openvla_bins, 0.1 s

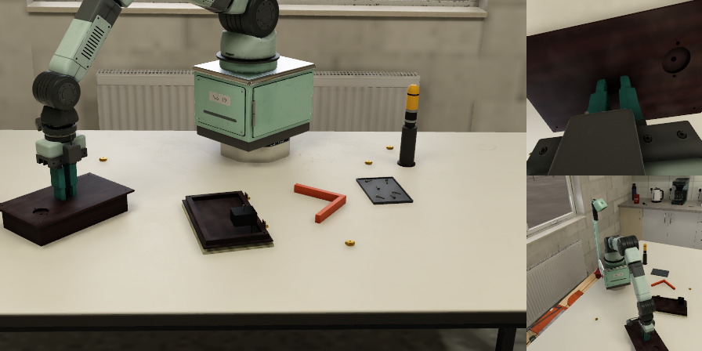R -424 35 1610, -2 93 37, -63 28 -73, 18. Camera 710, 2 -93 -38

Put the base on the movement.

128 123 126 128 128 128 1
